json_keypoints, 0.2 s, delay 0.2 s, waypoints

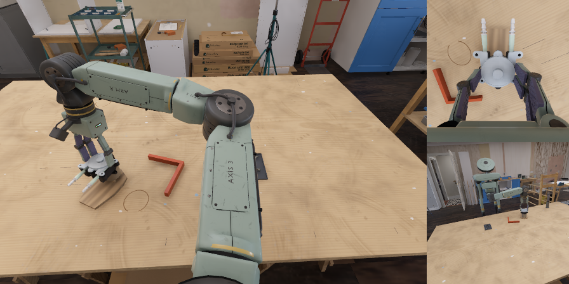R 661 309 111, -10 5 -99, 42 91 0, 65. Base. Camera 239 -3 554, 73 -3 -68, -4 -100 0
{"arm": {"points": [673.3, 302.9, 230.0, 643.6, 269.8, 110.7, 679.1, 347.5, 110.8]}, "base": [0.0, 0.0, 0.000]}

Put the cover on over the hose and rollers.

{"arm": {"points": [662.5, 307.2, 227.8, 644.4, 274.0, 107.7, 676.1, 343.4, 108.0]}, "base": [0.0, -0.4, 0.000]}
